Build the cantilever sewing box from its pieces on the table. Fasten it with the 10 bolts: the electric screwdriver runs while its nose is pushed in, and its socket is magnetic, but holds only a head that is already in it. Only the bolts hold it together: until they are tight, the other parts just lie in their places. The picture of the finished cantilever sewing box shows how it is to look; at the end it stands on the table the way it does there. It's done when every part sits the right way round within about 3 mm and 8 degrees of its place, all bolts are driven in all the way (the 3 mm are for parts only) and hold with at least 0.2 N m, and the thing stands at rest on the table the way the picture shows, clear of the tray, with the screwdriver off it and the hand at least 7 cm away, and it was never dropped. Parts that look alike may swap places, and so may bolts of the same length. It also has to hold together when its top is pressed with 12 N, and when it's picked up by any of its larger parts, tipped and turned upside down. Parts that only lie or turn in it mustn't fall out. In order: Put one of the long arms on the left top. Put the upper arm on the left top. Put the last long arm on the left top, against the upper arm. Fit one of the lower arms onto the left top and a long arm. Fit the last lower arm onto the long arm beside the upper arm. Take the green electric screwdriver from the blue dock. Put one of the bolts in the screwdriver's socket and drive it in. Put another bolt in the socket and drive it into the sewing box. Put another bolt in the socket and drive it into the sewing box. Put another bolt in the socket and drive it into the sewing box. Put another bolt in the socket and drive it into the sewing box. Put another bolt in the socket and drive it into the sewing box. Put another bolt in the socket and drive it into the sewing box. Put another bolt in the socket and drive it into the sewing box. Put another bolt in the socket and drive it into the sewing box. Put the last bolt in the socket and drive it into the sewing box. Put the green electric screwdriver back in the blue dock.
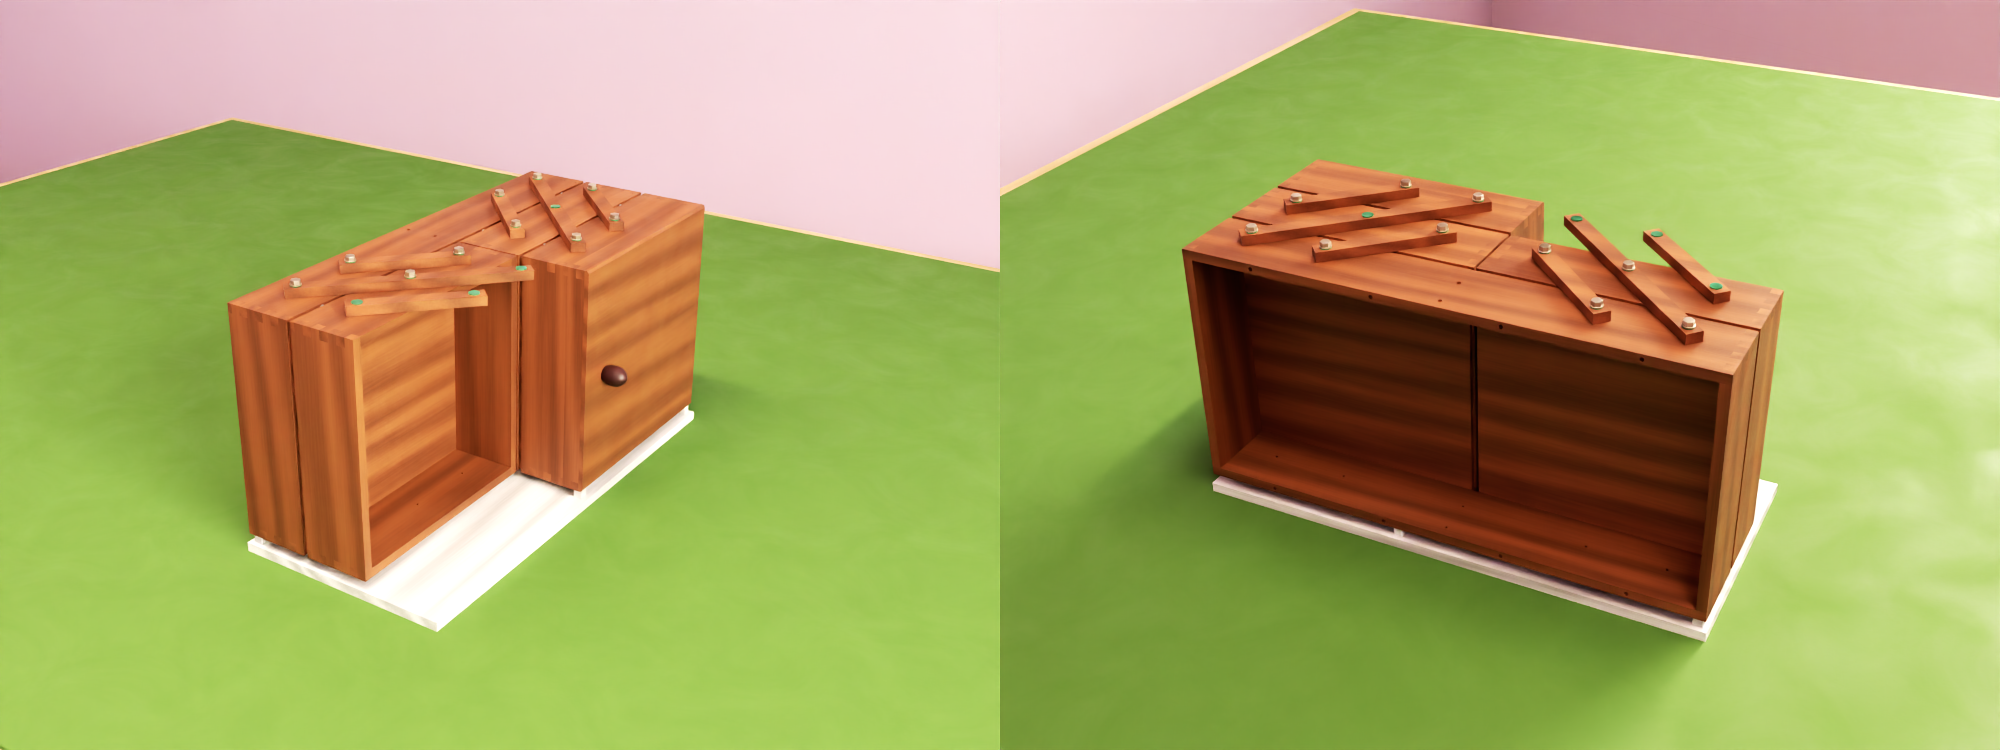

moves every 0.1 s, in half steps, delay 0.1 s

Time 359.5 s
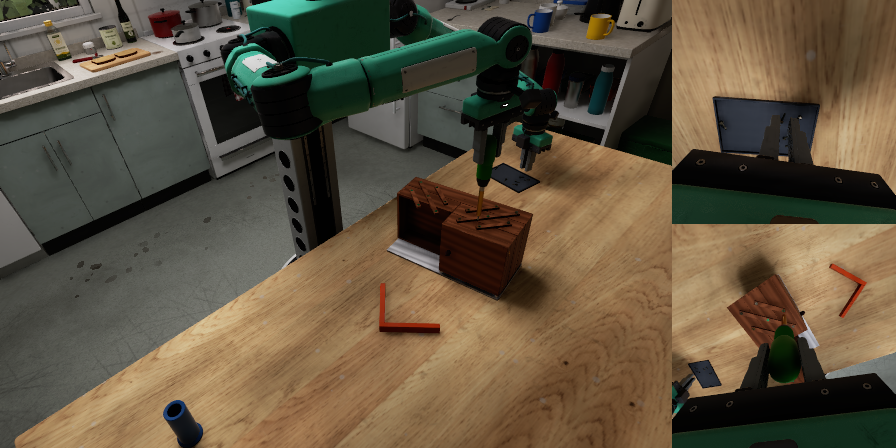C538 R566615432500600500413500451034e475567409 L634691539500600500542500409010e611627629

R497502499 L498504501
R501510497 L498512501502502499496
R501514497e505502502 L498524501
R499514498 L500532500500502500500
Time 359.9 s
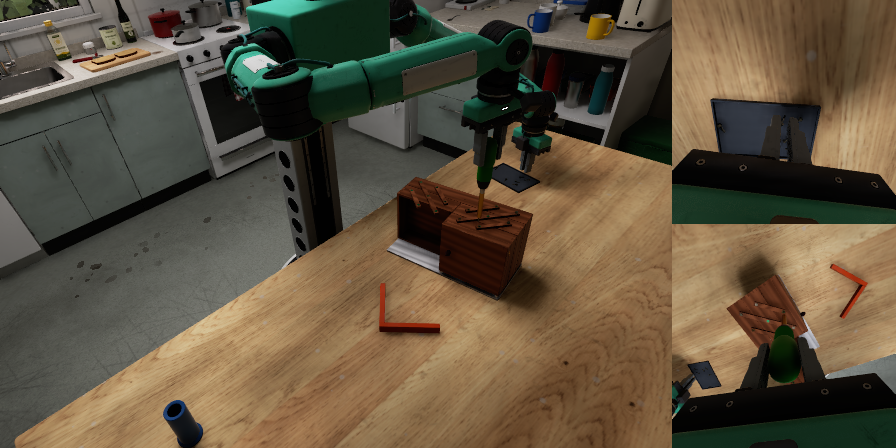C538 R566617432500600500413500451034e475568409 L634693539500600500541500409009e611628629

R497510499 L499528503
R497508499 L498516501
R497504499 L497506499
R497508499 L499502498500500500503
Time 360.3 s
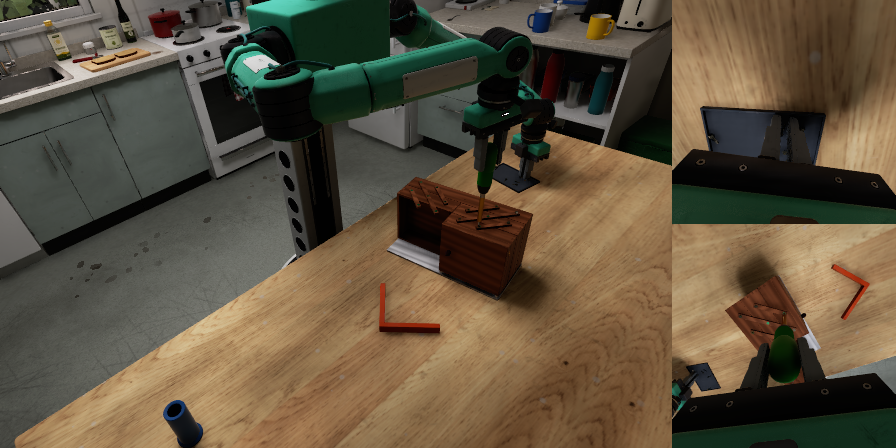C538 R566619432500600500413500451034e476568409 L634699539500600500541500409009e610630628

L500498500500500500503
R498508497 L498498501500500500495
L498498501499500498488
R498508501
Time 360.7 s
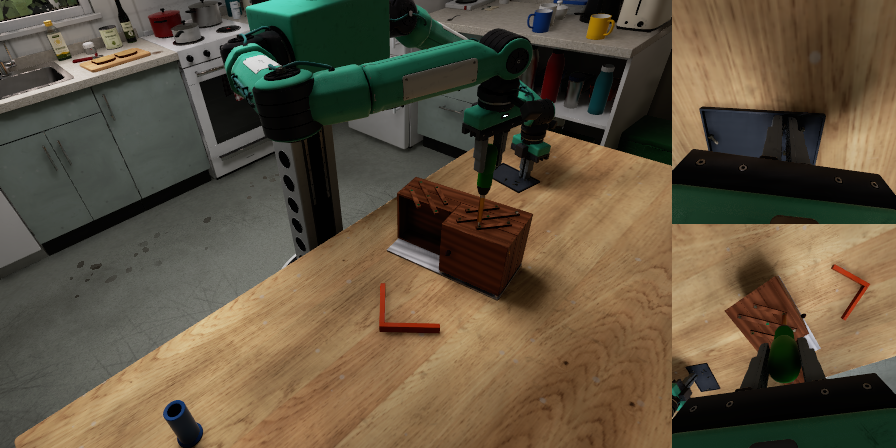C538 R567619431500600500413500451034e476569409 L635699539500600500541500409001e610630628

hold
hold
hold
hold
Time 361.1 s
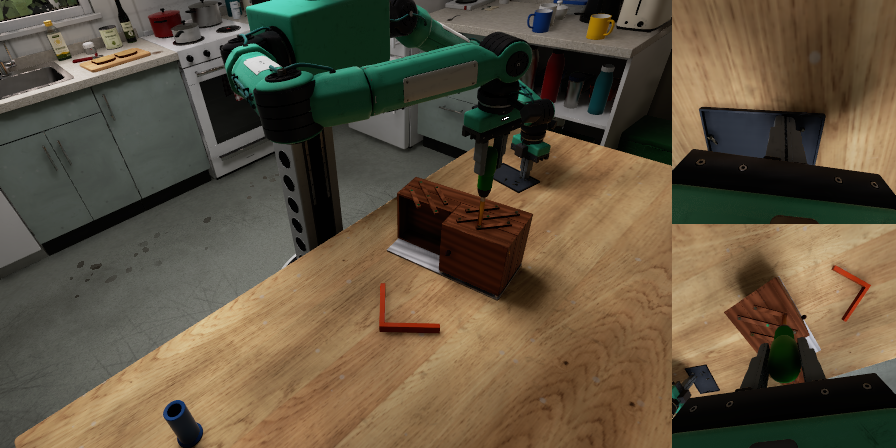C538 R567621431500600499413500451034e476569409 L635699539500600500541499409001e609630628

hold
hold
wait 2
L497496499
R497502502 L497488499
